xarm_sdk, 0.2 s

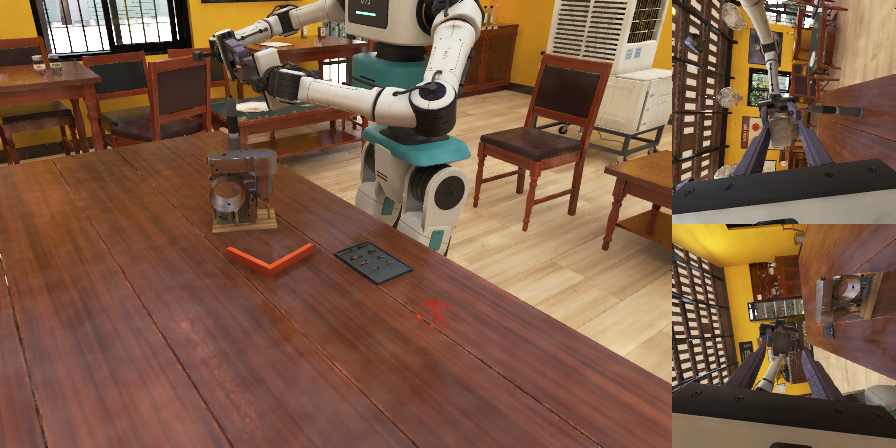R 428 -126 327, 1 100 -7, -26 -7 -96, 66. L 432 -53 323, 0 -100 -6, -24 5 -97, 50. Base. Camera 817 1216 553, -39 -81 -44, -90 43 1
right.set_servo_cartesian([427.6, -126.2, 326.6, -94.2, 14.7, -1.5])
right.set_gripper_position(437)
left.set_servo_cartesian([431.7, -53.5, 323.3, -93.3, -13.7, -179.3])
left.set_gripper_position(334)
base.move(0.0, 0.0, 0.0)

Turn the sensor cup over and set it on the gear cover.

right.set_servo_cartesian([426.5, -135.3, 322.0, -106.2, 14.2, -4.0])
left.set_servo_cartesian([447.6, -37.1, 309.6, -104.4, -9.8, -178.0])
left.set_gripper_position(270)
base.move(0.0, 0.1, 0.0)
